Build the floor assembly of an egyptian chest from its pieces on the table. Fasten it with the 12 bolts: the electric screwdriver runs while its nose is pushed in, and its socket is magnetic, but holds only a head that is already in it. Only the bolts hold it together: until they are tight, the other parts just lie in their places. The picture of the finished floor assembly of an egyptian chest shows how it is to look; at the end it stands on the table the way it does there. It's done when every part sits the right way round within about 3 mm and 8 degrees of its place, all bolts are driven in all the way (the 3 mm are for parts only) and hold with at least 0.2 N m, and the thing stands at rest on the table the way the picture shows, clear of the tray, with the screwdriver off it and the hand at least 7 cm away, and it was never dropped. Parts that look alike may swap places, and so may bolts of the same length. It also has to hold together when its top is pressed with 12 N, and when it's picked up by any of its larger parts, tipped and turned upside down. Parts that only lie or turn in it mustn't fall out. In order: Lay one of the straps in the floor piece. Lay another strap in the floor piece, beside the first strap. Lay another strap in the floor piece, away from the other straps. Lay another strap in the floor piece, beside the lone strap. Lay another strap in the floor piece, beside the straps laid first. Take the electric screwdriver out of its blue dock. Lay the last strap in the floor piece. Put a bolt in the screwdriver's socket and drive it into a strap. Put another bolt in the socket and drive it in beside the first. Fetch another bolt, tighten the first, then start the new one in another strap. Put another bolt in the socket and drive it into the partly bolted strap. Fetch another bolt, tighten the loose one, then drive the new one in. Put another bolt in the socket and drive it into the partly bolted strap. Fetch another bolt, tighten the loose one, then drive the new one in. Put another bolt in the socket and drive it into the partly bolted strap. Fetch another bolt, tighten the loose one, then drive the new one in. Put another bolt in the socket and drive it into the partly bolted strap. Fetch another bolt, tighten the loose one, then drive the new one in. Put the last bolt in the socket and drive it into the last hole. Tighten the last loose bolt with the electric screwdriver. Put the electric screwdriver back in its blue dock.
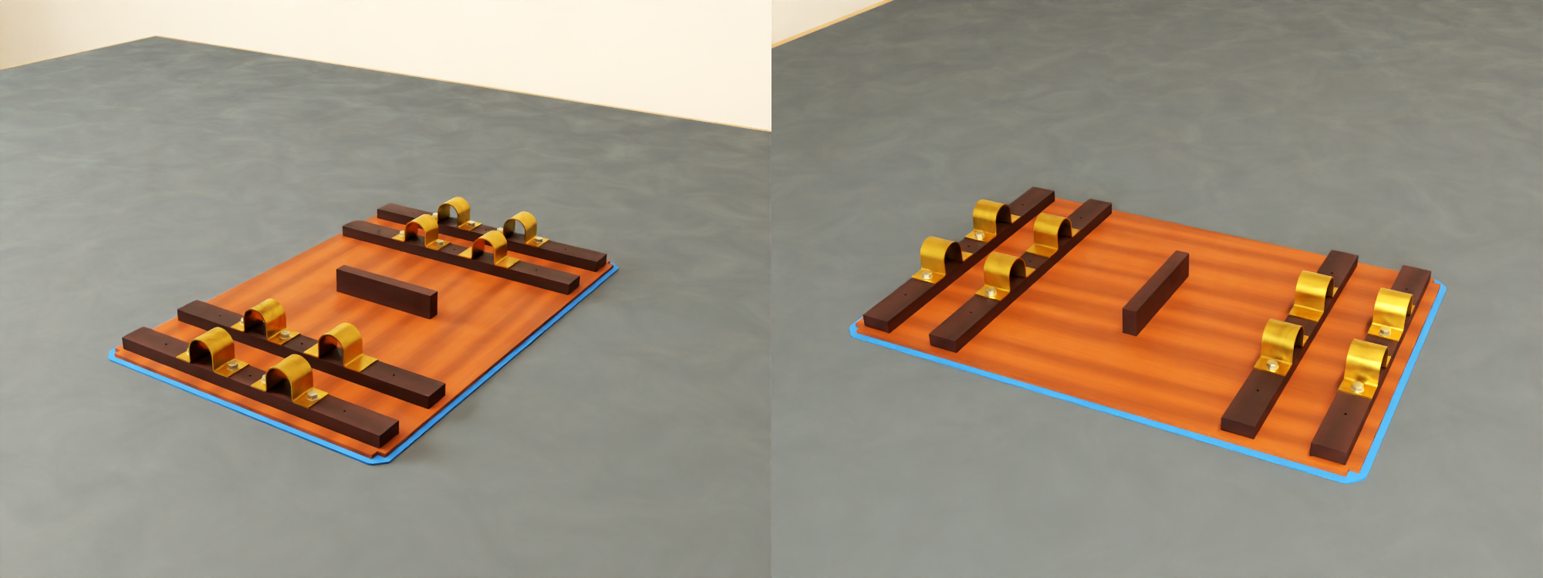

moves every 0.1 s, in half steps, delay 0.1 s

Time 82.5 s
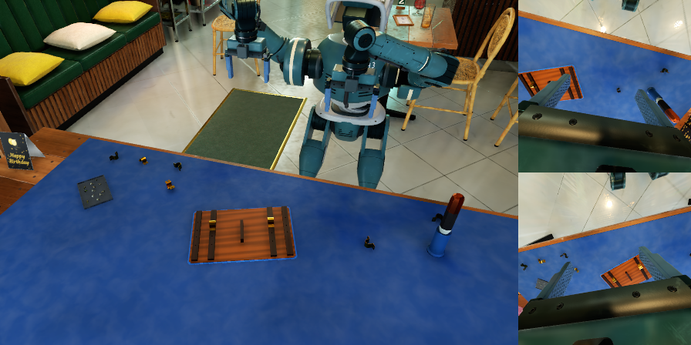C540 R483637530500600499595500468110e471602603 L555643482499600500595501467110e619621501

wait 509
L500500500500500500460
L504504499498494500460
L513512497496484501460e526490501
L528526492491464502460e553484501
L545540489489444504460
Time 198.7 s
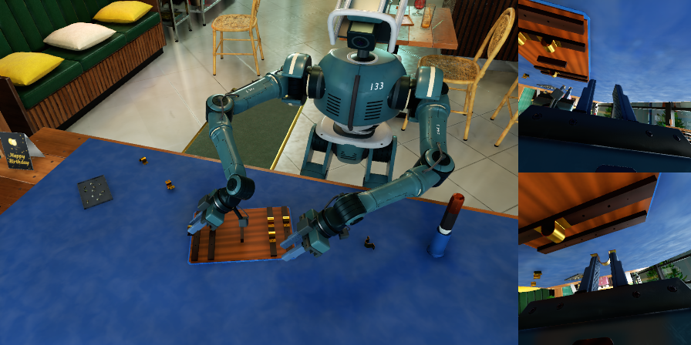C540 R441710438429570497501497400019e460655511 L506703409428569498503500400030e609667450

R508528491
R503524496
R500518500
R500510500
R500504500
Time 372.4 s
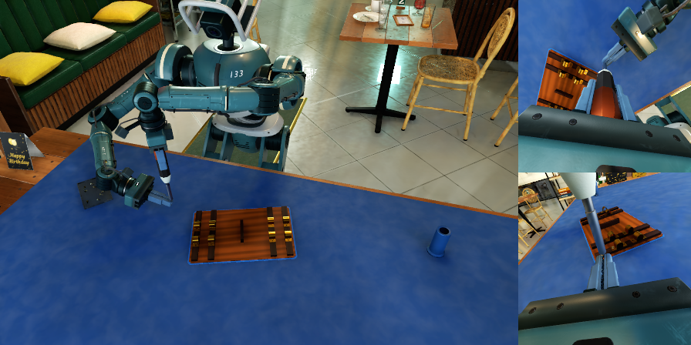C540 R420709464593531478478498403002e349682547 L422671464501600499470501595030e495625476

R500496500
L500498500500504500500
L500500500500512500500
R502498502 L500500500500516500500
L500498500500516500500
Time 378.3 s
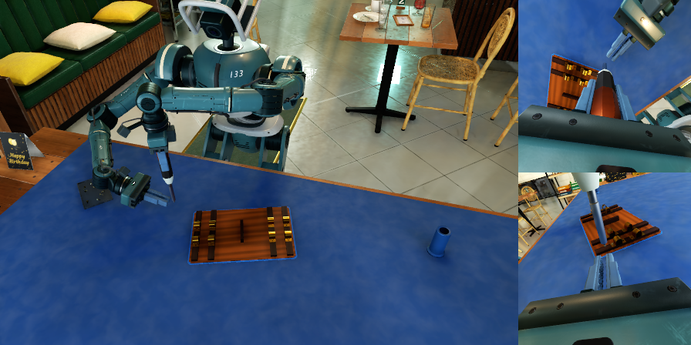C540 R414710466591534478478498403007e346681550 L426671461501600499483501598030e500626474

R427514538514500533500 L558520449
R415514546519502545500 L558526447
R408514553522502553500e467428532 L551528451
R403512556523504558500 L538530463
R399510557523504558500 L525530479
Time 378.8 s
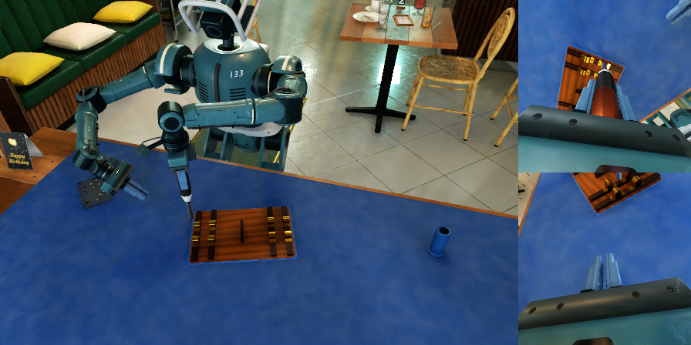C540 R393712477572568485476504403007e339668557 L440678448500600500482501598030e510630471

R398512559522504560500 L512528490
R400512559521504559500 L503524496
R400508559521506559500 L500516500
R398506559518506561500 L500508500
R400506557516506560500 L500504500
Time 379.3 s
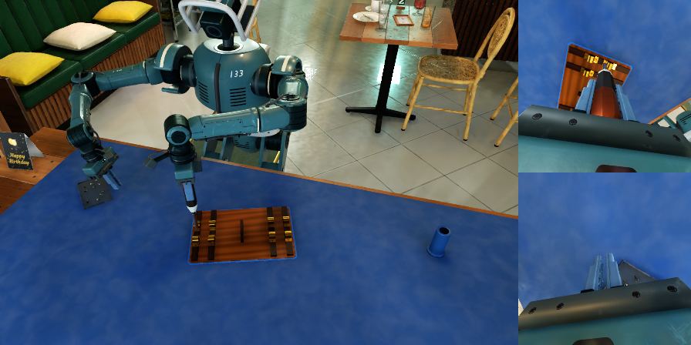C540 R366714493524597498467507406007e335657566 L442685446501600499483501598030e513634470

R403504556517506559500
R419506547514506550500e498488512
R436512536510504539500
R461518523507502524500
R482522511504500511500
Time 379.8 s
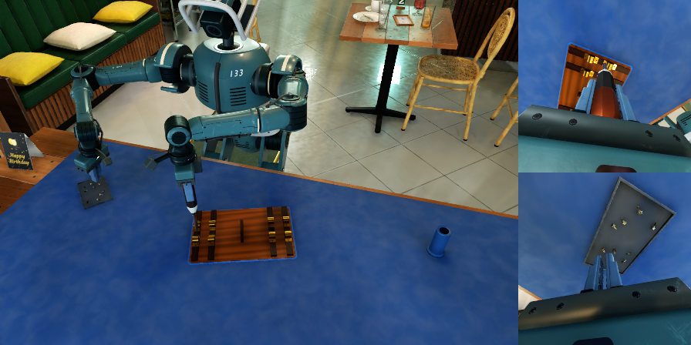C540 R344717506478597510460501408007e334653571 L442685446501600499482501598030e513634470

R495518503
R500512502500500502500
R500506500
hold
hold
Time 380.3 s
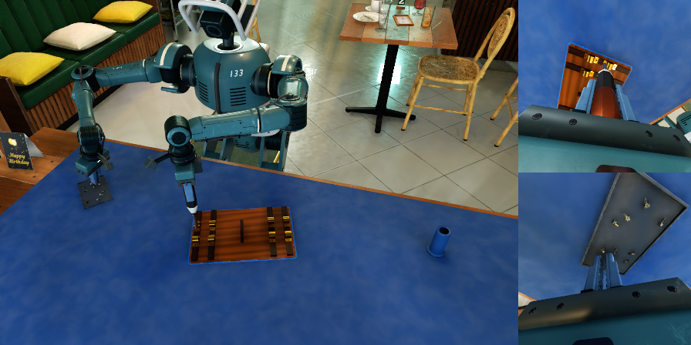C540 R343720506476596511460500408007e334654571 L442685446501600499482501598030e513634470

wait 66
L500500502
L498502500
L498502500
L500502500
hold
L500502500
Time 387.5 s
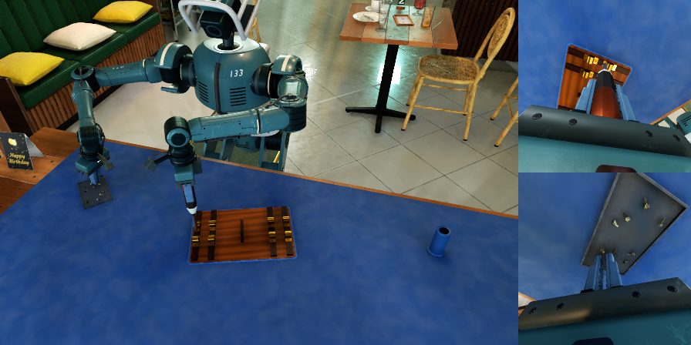C540 R343720506476596511460500408007e334654571 L442686446500600499483501598030e513634470

hold
L500502500
hold
L500498500
hold
